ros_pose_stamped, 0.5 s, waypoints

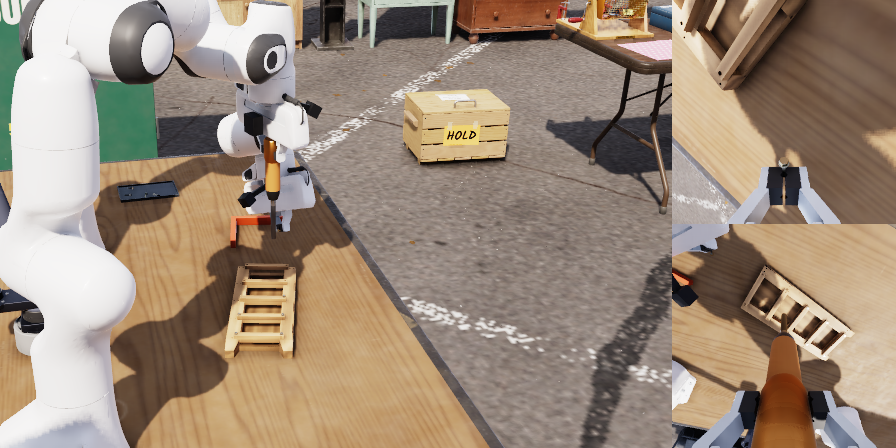R 455 59 324, 1 1 -100, 35 -94 0, 34. L 516 240 72, 1 -44 -90, -49 78 -39, 2. Camera 111 -1511 940, 26 86 -43, 96 -28 2
right_pose: {position: {x: 0.4555, y: 0.0587, z: 0.3242}, orientation: {x: -0.984, y: -0.176, z: -0.005, w: 0.003}}
right_gripper: {position: 0.0344}
left_pose: {position: {x: 0.5160, y: 0.2397, z: 0.0717}, orientation: {x: 0.248, y: -0.942, z: 0.219, w: 0.053}}
left_gripper: {position: 0.0017}

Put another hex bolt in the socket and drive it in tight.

right_pose: {position: {x: 0.4554, y: 0.0639, z: 0.3261}, orientation: {x: -0.982, y: -0.187, z: -0.004, w: 0.003}}
right_gripper: {position: 0.0000}
left_pose: {position: {x: 0.4913, y: 0.2462, z: 0.0935}, orientation: {x: 0.415, y: -0.810, z: 0.368, w: 0.192}}
left_gripper: {position: 0.0004}
